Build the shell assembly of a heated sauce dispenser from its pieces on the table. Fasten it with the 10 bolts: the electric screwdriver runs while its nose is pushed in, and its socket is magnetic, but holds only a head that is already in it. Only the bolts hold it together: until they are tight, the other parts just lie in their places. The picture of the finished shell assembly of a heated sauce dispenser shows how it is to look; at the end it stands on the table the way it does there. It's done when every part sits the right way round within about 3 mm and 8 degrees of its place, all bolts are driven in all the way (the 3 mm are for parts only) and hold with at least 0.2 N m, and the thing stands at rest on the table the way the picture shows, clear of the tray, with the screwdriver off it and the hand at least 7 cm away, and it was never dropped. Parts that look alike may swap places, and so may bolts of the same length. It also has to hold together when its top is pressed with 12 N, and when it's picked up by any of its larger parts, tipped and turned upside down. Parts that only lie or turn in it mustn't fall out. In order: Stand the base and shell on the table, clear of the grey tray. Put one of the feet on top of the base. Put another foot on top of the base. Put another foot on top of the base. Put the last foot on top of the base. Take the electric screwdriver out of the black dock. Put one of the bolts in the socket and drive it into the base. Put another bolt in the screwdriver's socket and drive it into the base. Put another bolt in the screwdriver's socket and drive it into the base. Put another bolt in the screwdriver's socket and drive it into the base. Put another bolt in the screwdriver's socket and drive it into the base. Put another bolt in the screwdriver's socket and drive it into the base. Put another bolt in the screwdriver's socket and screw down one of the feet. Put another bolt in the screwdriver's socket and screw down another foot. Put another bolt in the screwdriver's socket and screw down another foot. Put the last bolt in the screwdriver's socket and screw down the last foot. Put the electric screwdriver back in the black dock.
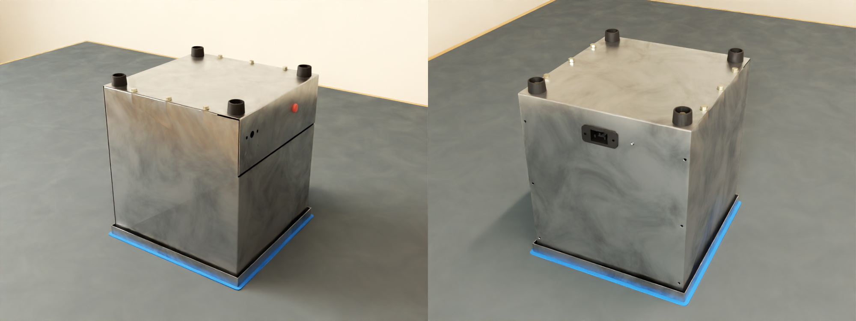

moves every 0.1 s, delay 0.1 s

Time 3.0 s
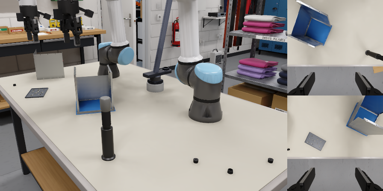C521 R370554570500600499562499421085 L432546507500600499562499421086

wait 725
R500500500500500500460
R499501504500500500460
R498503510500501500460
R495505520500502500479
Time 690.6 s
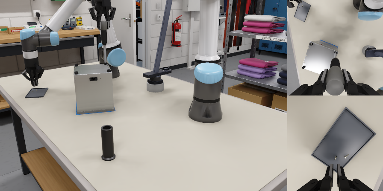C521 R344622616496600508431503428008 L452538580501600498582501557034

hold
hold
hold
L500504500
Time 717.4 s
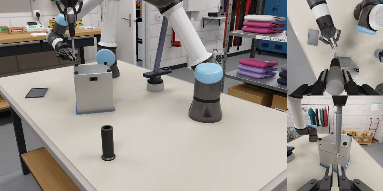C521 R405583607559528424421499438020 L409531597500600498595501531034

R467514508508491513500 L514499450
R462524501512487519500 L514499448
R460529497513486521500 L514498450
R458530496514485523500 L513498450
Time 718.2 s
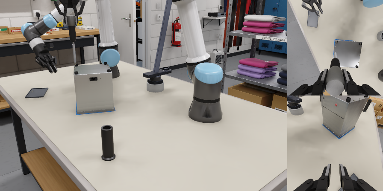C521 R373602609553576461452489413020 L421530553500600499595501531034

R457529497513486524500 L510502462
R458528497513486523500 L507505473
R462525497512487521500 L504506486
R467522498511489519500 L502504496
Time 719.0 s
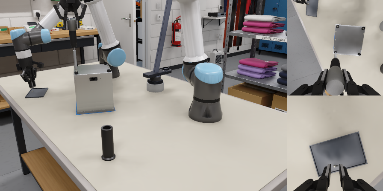C521 R344622608511599501487503401020 L426533536500600498595500531034

L500501500
hold
hold
hold
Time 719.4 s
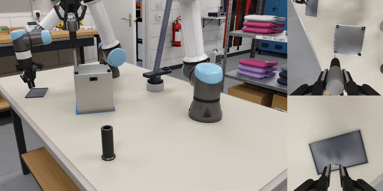C521 R343622608509600502488503401020 L426534536500600498595500531034

hold
hold
hold
hold
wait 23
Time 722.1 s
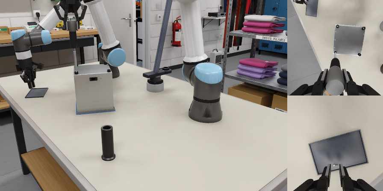C521 R343622608509600502488503401020 L426534536500600498595501531034

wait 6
R500503499 L499499500
R500507499
R500510500 L499500500
R500510500
R500508500 L500501500
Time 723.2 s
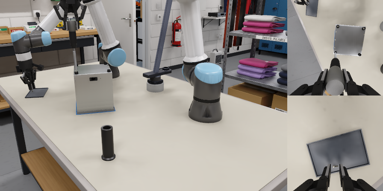C521 R343625607509600502488503401020 L426534536500600498595501531034

R500505500
R500503500
R500502500
R500502500
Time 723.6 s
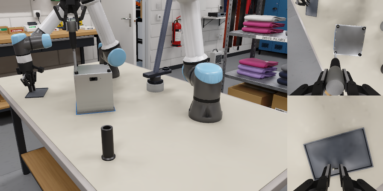C521 R343627607509600502488503401020 L426534536500600498595501531034

R500502500 L500500500
R500502500
R501502500
R501502500 L500500500
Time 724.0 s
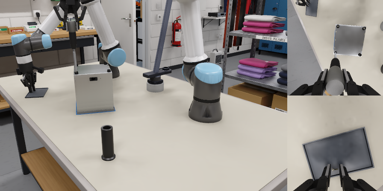C521 R343628607509600502488503401020 L426535536500600498595500531034

L500501500
R501502500500500500492
L500501500
R500502501500500500496
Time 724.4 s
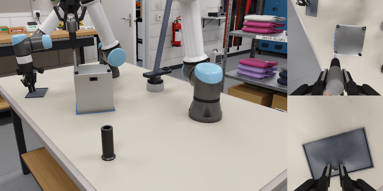C521 R343628607509600502488503401014 L426535536500600498595501531034

hold
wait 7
R500500500 L500500500
R501497500 L500498500
R503495500 L500497500
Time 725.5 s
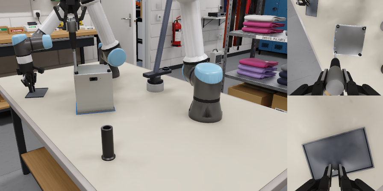C521 R343628607509600502488503401014 L426535536500600498595501531034

R506495499
R506499499 L500499500
R503503499
R501504500500500499500
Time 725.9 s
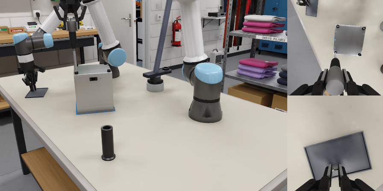C521 R345627607508600502488503401014 L426534536500600498595500531034

R500503500 L500500500
hold
R499500500500500500514
R500500500500500500506
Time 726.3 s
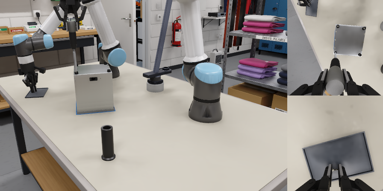C521 R345628607509600502488503401014 L426535536500600498595500531034

R500500500
L501500500
hold
hold
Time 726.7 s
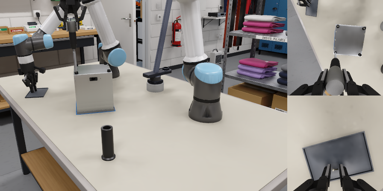C521 R345628607509600502488503401020 L426535536500600498595500531034

L500500500
R500496500
R500491500500500500489 L500500500
R500490500500494501500
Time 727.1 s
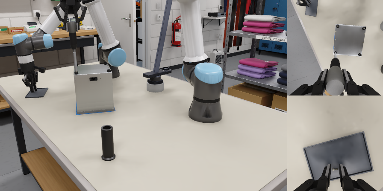C521 R345627607509600502488503401020 L426535536500600498595500531034

R500493500499486502500
R499497499498480502500
R499498499498475502500
R500499499498473502500
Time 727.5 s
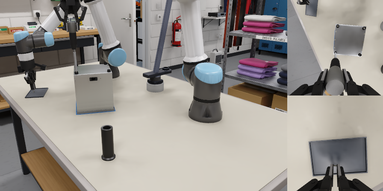C521 R345624607506600502511501401007 L426535536500600498595500531034

R500498499498473503500
R499499499498473503500
R499499498498473503500
R499499498498473503500
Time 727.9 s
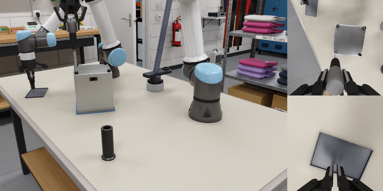C521 R345624606501600500550500414007 L426535536500600498595500531034

R500499499498474503500
R500499499498473502500
R500499499498473502500
R499498499498473503500
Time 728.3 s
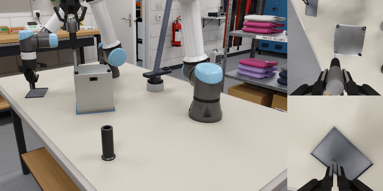C521 R344623606498600497581500441007 L426535536500600498595500531034

R499498499498473503500
R500499499498476502500
R500499499498479502500
R499499499499483502500
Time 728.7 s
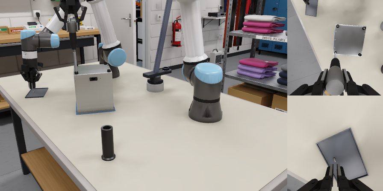C521 R344623605496600493597503476007 L426535536500600498595500531034

R499500499499489501500
R500500500
R500500500500499500500
R500500500
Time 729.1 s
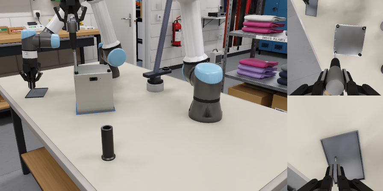C521 R344622605495600491599504489007 L426535536500600498595501531034

hold
hold
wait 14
R500503500 L500500500
R501508499 L500501500
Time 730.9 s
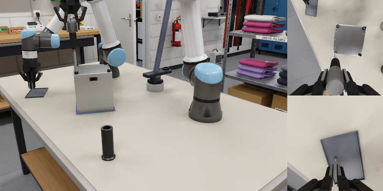C521 R344622605495600492599504489007 L426535536500600498595501531034

R501510499500499500500 L500501500
R500509500 L500501501
R500507500
R500504500
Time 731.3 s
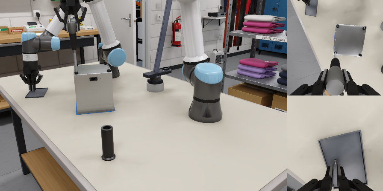C521 R344626605495600492599504490007 L426536536500600498595500531034

R500502500
R500502500
R500502500
R500502500
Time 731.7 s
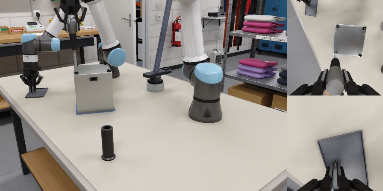C521 R344628605495600492599504490007 L426536536500600498595501531034

R500502500
R500502500
hold
R500501500500500500503
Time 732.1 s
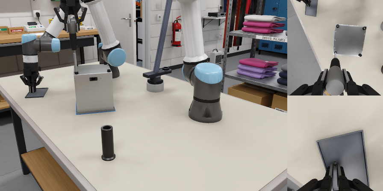C521 R344628605495600492599504490007 L426536536500600498595501531034

R500501500500500500503 L500500500
R500502500500500500496
hold
R500502500500500500497
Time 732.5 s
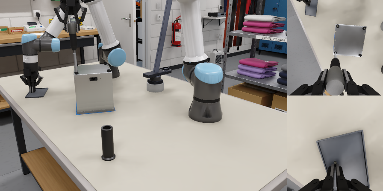C521 R344628605495600492599504490003 L426536536500600498595500531034

hold
R500501500
hold
L500500499
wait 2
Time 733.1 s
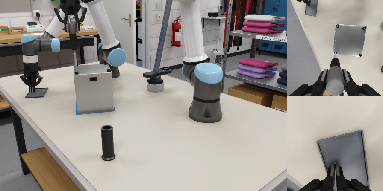C521 R344628605495600492599504490002 L426536536500600498595501531034

hold
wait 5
L500500500
R500497500 L500501500
R500491500 L500503500
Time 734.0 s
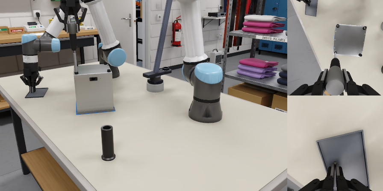C521 R344628605495600492599504490002 L426536536500600498595501531034

R503481500500503498500 L500505500
R507474500500507495500 L500506500
R513476500500513490500 L500505500
R520482501500519485500
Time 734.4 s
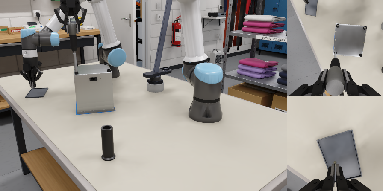C521 R346620605499600492599499483002 L426537536500600498595501531034

R525485502500523482500
R525485501501524481500 L499504500
R526486501502524480500
R525487501502524480500
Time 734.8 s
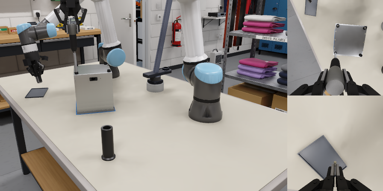C521 R357613605522597489584475451002 L426537536500600498595500531034

R525487501502524480500 L500504500
R526486500503524479500
R525486500504524479500 L500504500
R524487500505523480500
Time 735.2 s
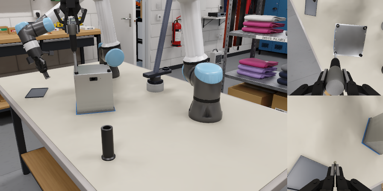C521 R368607606543588480551458425002 L426537536500600498595500531034

R524487501506522479500
R524486501506522479500 L500504500
R523486500507523479500
R523486500507522478500 L500504500
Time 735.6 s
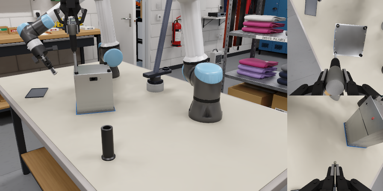C521 R379601606559575469510456411002 L426538536500600498595500531034

R524486500508521477500
R522487501508521478500
R522487501508520478500 L500504500
R522486501509519477500
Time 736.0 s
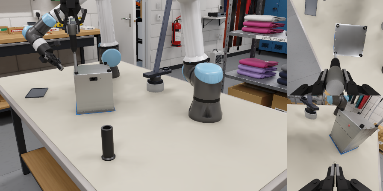C521 R389595606568559456468470410002 L426538536500600498595500531034

R522486501510519477500 L500504500
R522487500510519476500
R522487500509518476500
R521487500509517477500 L500504500
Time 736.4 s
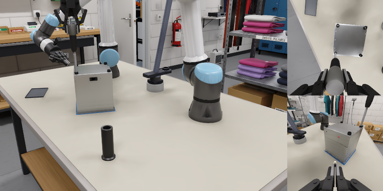C521 R398589606571541443438500422002 L426538536500600498595500531034

R519489500508515479500
R516490501507513482500
R512493501505510487500
R507496500503506492500
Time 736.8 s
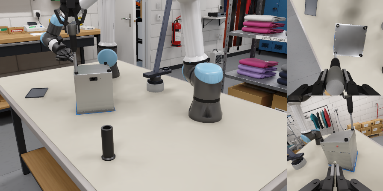C521 R406584606567528432426528439002 L426538536500600498595500531034

R503498500502502496500 L500504500
R501499500
R501500500500500499500
L500504500
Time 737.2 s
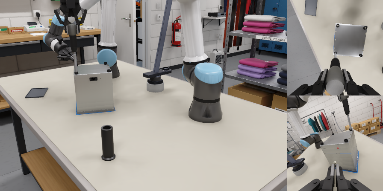C521 R407583606566526430426533442002 L426538536500600498595500531034

hold
hold
hold
L500504500
